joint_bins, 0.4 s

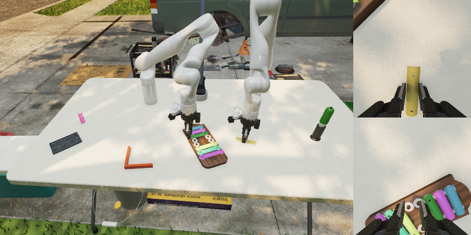R joints 75 58 74 101 -62 71 -78, 449 -54 83, 1 4 -100, -100 9 0, 28. L joints 26 36 13 123 -19 23 -72, 405 228 26, 0 0 -100, -97 26 0, 24. Camera 1209 -29 790, -78 -9 -62, -9 100 -3

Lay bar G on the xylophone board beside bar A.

128 128 128 128 128 128 128 84 145 133 141 112 120 143 99 83
